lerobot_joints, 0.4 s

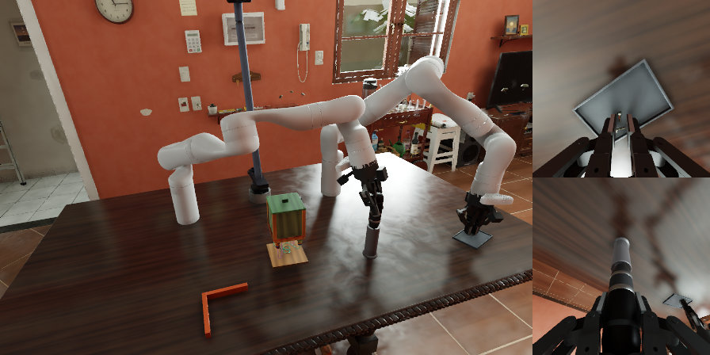R joints 32 70 -83 55 85 81 132, 495 252 189, 27 23 -93, -64 77 0, 36. L joints -23 52 21 83 -22 50 69, 521 642 28, 0 -1 -100, -31 -95 1, 15. Camera 1140 -254 665, -87 22 -43, 27 96 -5
{"right_j1.pos": 32.0, "right_j2.pos": 69.5, "right_j3.pos": -82.8, "right_j4.pos": 55.5, "right_j5.pos": 84.6, "right_j6.pos": 81.3, "right_j7.pos": 132.3, "right_grip.pos": 42, "left_j1.pos": -23.0, "left_j2.pos": 51.9, "left_j3.pos": 20.8, "left_j4.pos": 82.6, "left_j5.pos": -21.9, "left_j6.pos": 49.8, "left_j7.pos": 68.7, "left_grip.pos": 17}

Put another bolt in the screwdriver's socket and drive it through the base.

{"right_j1.pos": 32.0, "right_j2.pos": 69.4, "right_j3.pos": -82.8, "right_j4.pos": 55.4, "right_j5.pos": 84.6, "right_j6.pos": 81.4, "right_j7.pos": 132.3, "right_grip.pos": 0, "left_j1.pos": -22.8, "left_j2.pos": 50.6, "left_j3.pos": 21.1, "left_j4.pos": 82.4, "left_j5.pos": -21.3, "left_j6.pos": 50.9, "left_j7.pos": 68.3, "left_grip.pos": 4}
